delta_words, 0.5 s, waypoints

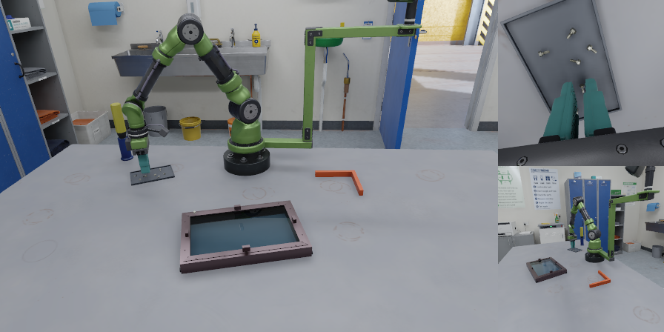R -385 545 1094, 0 100 0, 20 0 -98, 13. Camera 581, -2 45 89, 100 4 0

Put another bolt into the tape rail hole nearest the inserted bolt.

R right 6 down 16 cw 1
